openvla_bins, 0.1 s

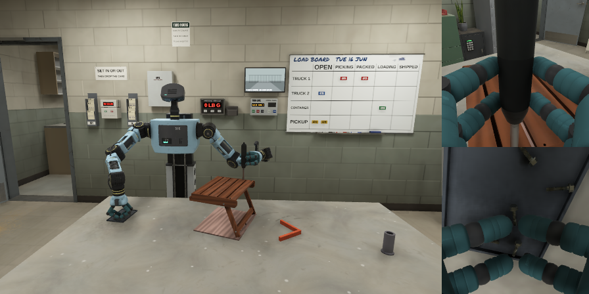R -528 377 1377, 0 98 18, 99 -2 10, 4, tips 19 -10 109, 19 10 109, -19 10 109, -19 -10 109. L 128 71 1422, -66 14 -73, -75 -12 65, 22, tips 19 19 130, 19 -18 130, -19 -18 130, -19 19 130. Base. Camera 625, 0 -98 -18

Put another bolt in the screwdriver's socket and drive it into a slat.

128 128 128 128 128 128 8 128 128 128 128 128 128 128 128 128 128 128 128 128 125 127 128 128 128 16 128 128 128 128 128 128 128 128 128 128 128 128 128 128 128
